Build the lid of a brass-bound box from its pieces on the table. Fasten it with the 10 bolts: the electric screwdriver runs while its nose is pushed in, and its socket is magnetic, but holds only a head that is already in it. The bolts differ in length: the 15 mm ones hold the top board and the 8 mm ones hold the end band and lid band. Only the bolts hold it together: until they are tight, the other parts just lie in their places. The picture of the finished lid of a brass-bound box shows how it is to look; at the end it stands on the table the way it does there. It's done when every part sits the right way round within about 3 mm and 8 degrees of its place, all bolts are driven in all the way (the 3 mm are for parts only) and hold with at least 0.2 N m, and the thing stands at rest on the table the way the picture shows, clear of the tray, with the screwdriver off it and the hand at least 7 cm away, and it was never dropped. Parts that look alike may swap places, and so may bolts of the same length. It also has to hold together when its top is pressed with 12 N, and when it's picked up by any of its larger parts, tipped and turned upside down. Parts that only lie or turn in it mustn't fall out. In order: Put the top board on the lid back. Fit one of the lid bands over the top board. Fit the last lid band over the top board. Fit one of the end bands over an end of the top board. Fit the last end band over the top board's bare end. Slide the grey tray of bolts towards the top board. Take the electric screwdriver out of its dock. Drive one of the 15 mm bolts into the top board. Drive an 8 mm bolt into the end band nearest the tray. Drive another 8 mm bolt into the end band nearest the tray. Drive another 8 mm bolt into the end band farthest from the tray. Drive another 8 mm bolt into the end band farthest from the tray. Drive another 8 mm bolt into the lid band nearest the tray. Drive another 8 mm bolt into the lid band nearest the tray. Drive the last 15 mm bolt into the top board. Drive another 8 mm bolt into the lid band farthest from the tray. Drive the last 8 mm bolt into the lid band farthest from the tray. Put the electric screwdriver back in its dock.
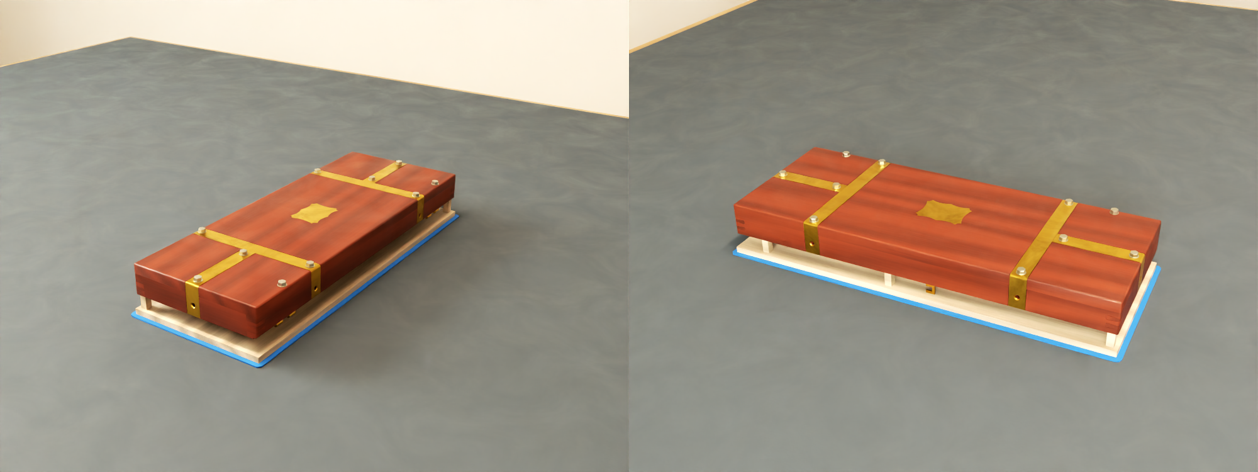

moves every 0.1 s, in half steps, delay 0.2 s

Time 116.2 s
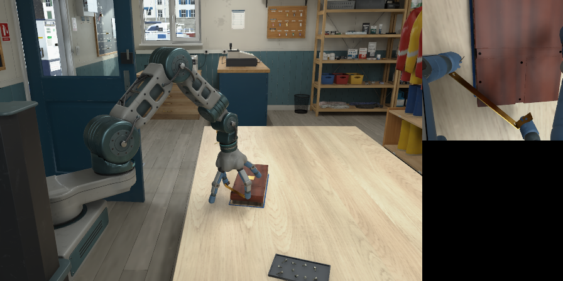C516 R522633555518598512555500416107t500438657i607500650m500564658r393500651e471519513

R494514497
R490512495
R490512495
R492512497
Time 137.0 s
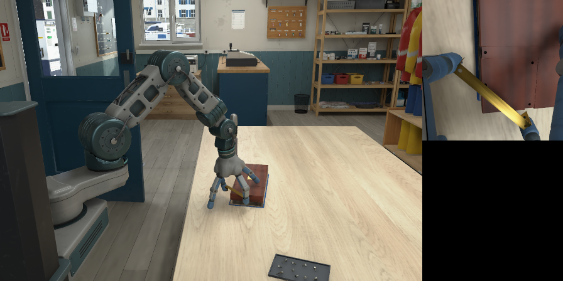C516 R519637554518598512555500416107t500439658i607500651m500565658r394500651e468520517

R492502494
R493502496
hold
hold
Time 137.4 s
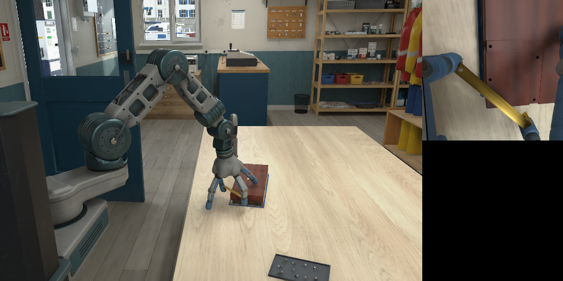C516 R518637553518598512555500416107t500439658i607500651m500565658r394500651e468519517

hold
hold
hold
hold
hold
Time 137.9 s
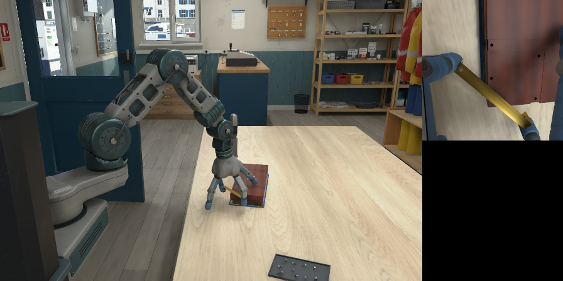C516 R518637553518598512555500416107t500439658i607500651m500565658r394500651e468519517

hold
Rt500506500i501500499m500490500r499500500
R499490501t500510499i499500500m500485499r500500501
R500476503t500512499i497500501m500481499r504500502
R506462503500498500500t500512499i494500503m500480499
R511454506500494500500i494500503r503500502
R526464514500478500500i495500503r505500503
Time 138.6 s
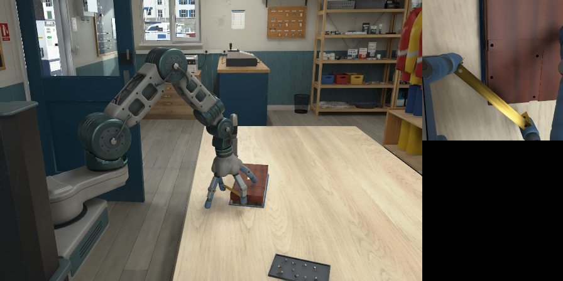C516 R518634553518598512555500416106t500440657i605500652m500565658r395500652e466517516

R539482521500460500500i496500502r505500503
R547494522500448500500r502500501
R549498523500444500500r501500500
R547498524500444500500
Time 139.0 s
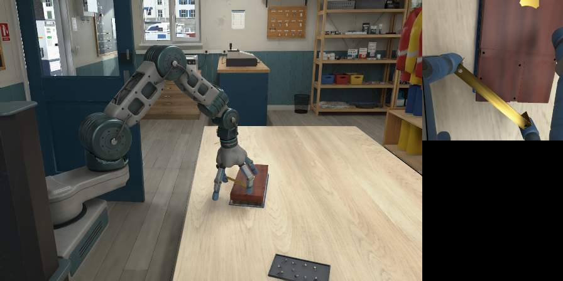C516 R524628557515598515571500430106t500440657i599500655m500564658r400500655e470519514

R547498524500446500500r502500500
R543498523501450501500r502500501
R539500518501458501500
R525500512501474499500
